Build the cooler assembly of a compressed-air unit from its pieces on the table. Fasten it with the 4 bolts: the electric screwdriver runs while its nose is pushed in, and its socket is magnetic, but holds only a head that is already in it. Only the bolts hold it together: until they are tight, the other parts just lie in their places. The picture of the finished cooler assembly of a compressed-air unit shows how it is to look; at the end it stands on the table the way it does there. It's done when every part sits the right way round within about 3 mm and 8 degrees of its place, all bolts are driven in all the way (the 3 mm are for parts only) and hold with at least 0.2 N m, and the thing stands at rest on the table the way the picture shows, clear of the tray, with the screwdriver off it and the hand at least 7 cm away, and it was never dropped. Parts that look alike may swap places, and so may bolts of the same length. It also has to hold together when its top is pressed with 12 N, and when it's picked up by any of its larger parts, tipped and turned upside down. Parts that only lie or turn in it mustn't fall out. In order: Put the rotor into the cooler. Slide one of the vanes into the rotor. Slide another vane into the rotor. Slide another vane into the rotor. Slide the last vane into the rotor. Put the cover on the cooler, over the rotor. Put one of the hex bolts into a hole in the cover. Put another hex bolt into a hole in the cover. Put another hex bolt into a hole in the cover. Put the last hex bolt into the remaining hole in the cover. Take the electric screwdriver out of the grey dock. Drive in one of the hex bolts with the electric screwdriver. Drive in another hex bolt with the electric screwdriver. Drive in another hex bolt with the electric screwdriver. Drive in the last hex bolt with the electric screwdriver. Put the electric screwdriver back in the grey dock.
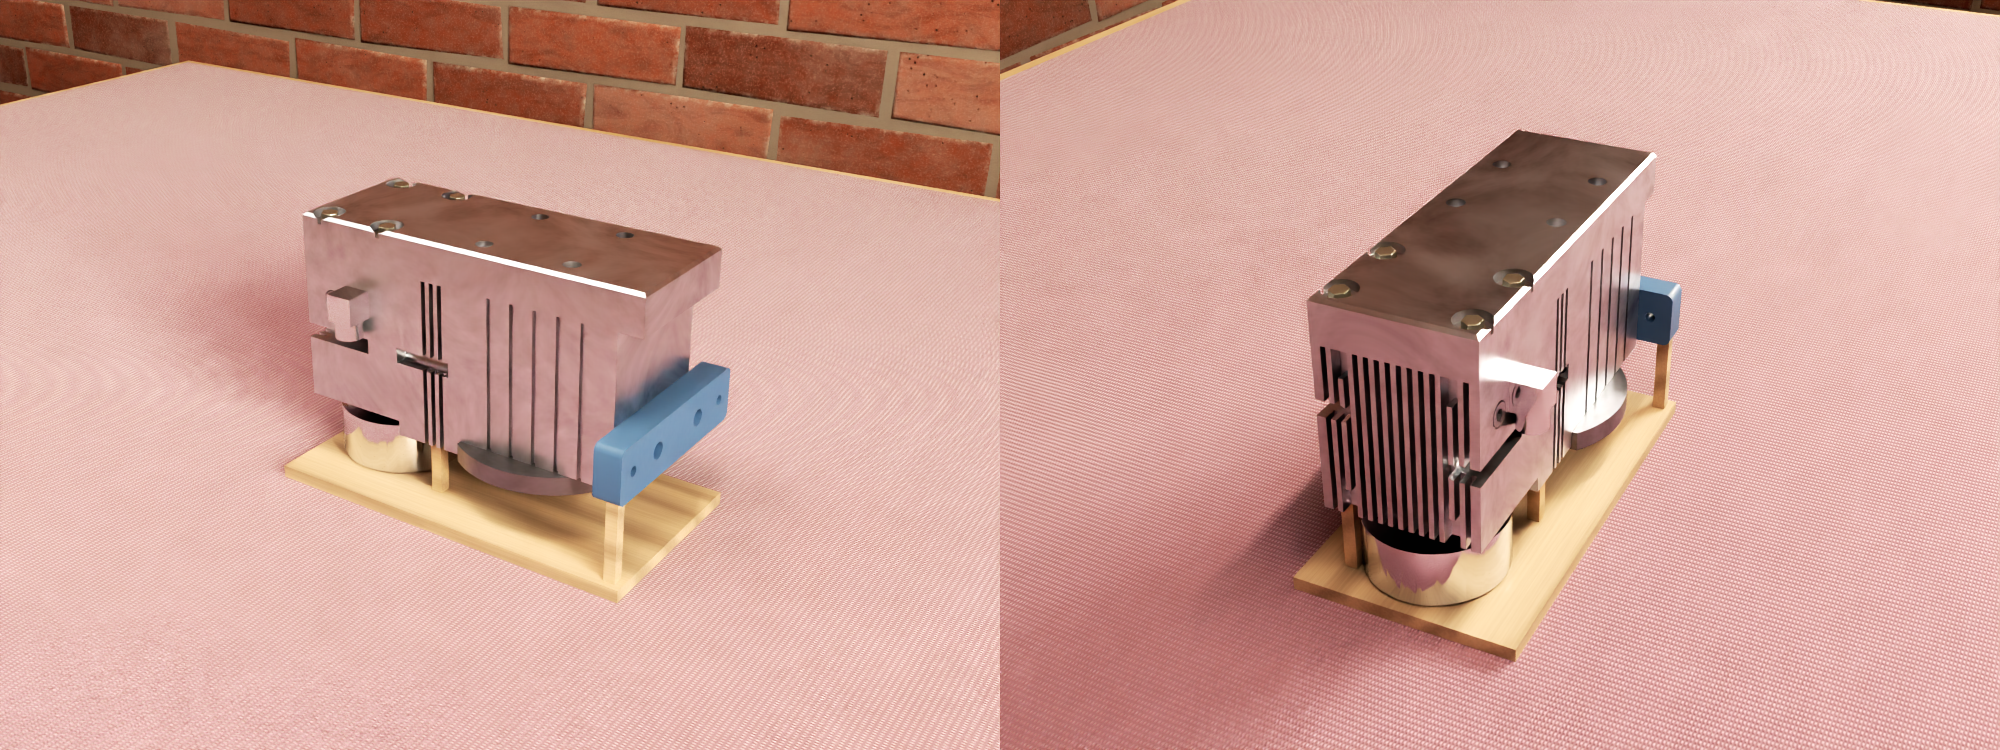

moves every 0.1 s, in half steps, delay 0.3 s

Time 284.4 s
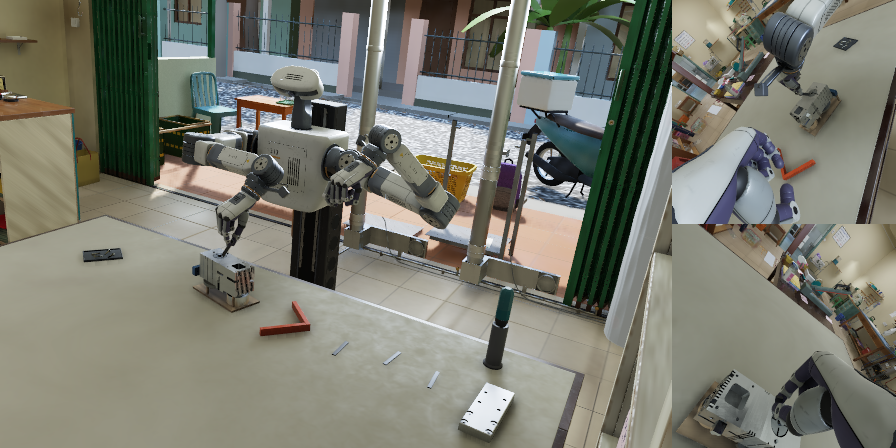C520 R439651620490599501428493430000t516540624i517552624m507545563r490543556l478542551e401606694 L513623630501600500591500542011t517471606i517435608m506456574r490460566l478462559e588630667

hold
hold
hold
hold
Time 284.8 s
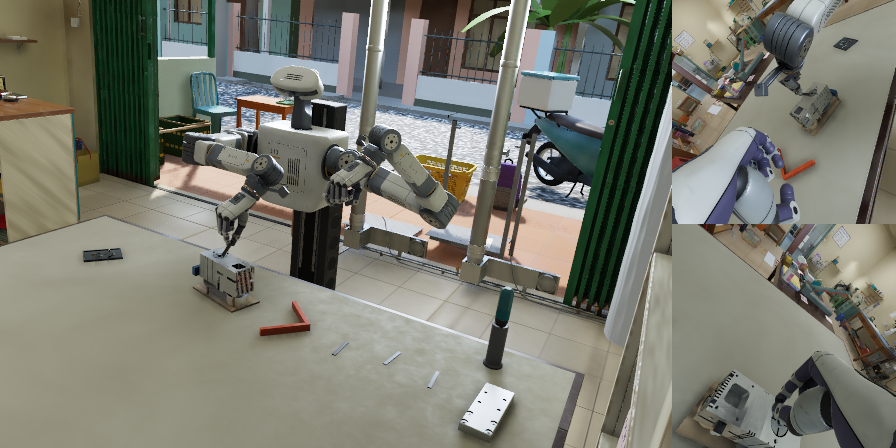C520 R439651620490599501428493430000t516540624i517552624m507545563r490543556l478542551e401606694 L513623630501600500591500542011t517471606i517435608m506456574r490460566l478462559e588630667

hold
hold
hold
hold
hold
hold
hold
hold
hold
hold
hold
Rt501509497
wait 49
R500502500
R499504502
R499506502
R498506501
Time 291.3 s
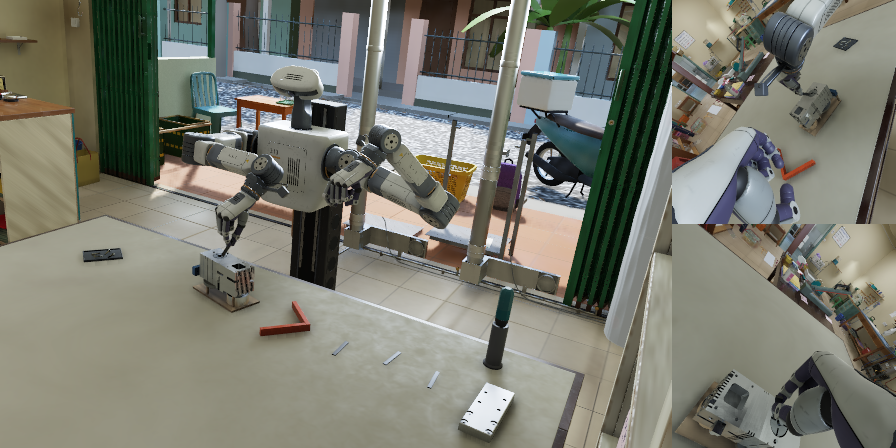C520 R439651620490599501428493430000t516540624i517552624m507545563r490543556l478542551e401606694 L513623630501600500591500542011t517471606i517435608m506456574r490460566l478462559e588630667

R500506500
R500504500
R500504500
hold
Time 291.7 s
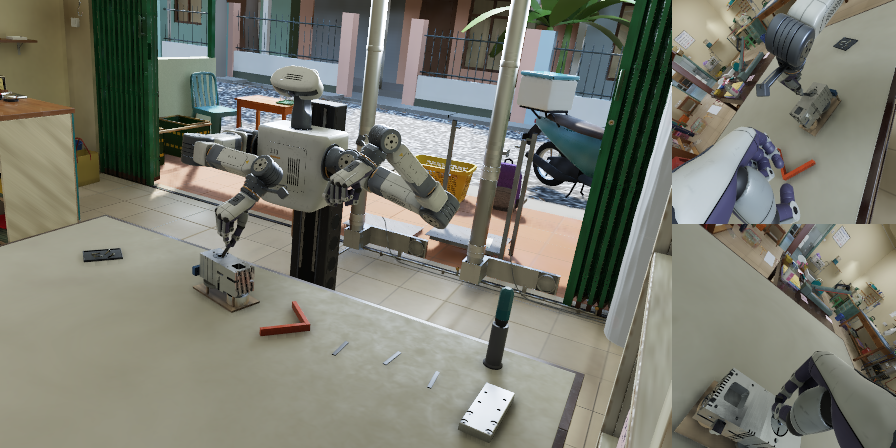C520 R439652621490599501428493430000t516540624i517552624m507545563r490543556l478542551e400606694 L513623630501600500591500542011t517471606i517435608m506456574r490460566l478462559e588630667

R500502500
hold
hold
hold
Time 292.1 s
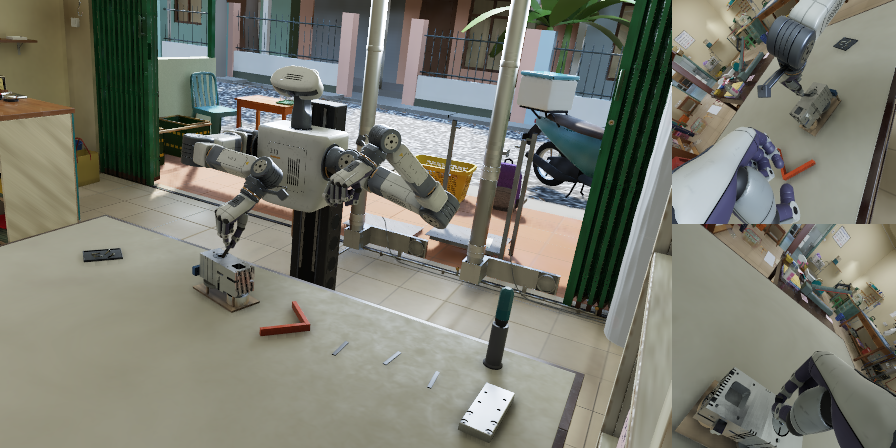C520 R439653621490599501428493430000t516540624i517552624m507545563r490543556l478542551e400607694 L513623630501600500591500542011t517471606i517435608m506456574r490460566l478462559e588630667

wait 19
Ri502490496
hold
hold
hold
hold
hold
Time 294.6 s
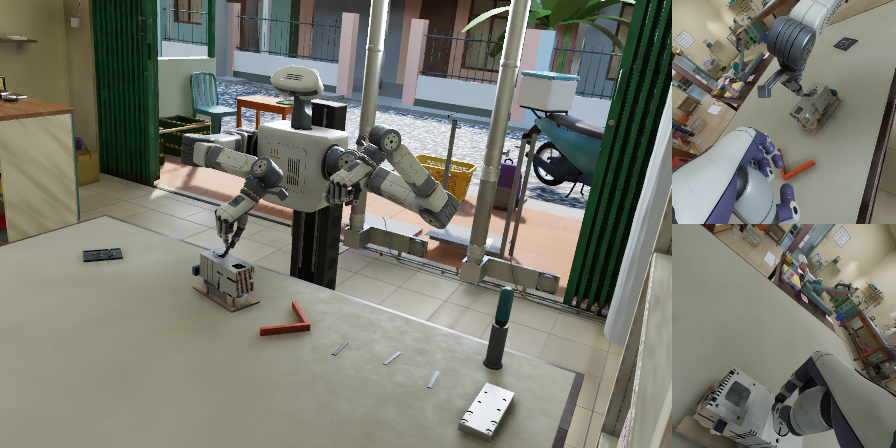C520 R439653621490599501428493430000t516540624i517552624m507545563r490543556l478542551e400607694 L513623630501600500591500542011t517471606i517435608m506456574r490460566l478462559e588630667

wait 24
Rt501509497
Ri501491496
hold
hold
hold
hold
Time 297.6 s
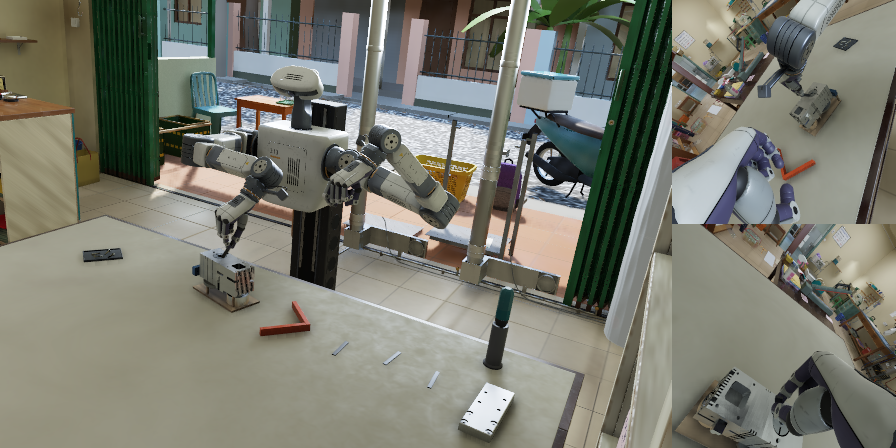C520 R439653621490599501428493430000t516540624i517552624m507545563r490543556l478542551e400607694 L513623630501600500591500542011t517471606i517435608m506456574r490460566l478462559e588630667

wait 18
R496498501496504495500
R493494504491508490500
R490494507487508485500
R488494510484504482500
R486496510483502480500
R486496510481502481500
